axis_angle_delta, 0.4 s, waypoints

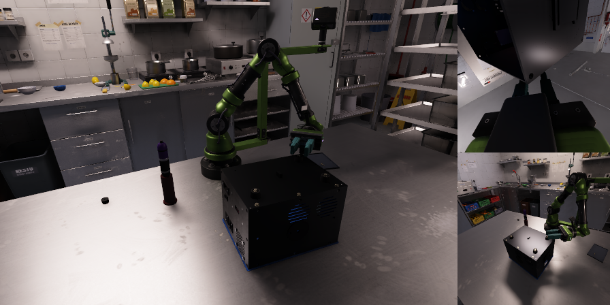R 354 101 211, 62 -78 3, 78 62 0, 28. Camera 886 -369 524, -83 38 -42, 43 90 -3

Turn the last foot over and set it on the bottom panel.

position: -0.2 -1.6 1.5; rotation: 0.61 -0.24 -0.75 5.4; gripper: 4.4
